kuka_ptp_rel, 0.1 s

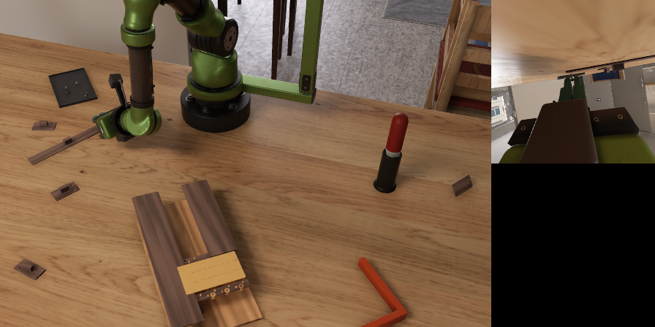R joints 12 37 -3 140 -91 69 -23, 150 -229 31, -43 -75 -50, 86 -50 0, 6. Camera 1050 395 856, -70 -21 -68, -29 96 1

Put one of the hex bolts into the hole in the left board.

PTP_REL {A1 0.21, A2 0.31, A3 -0.23, A4 0.07, A5 -0.46, A6 -0.35, A7 0.49}
GRIP(0.2)
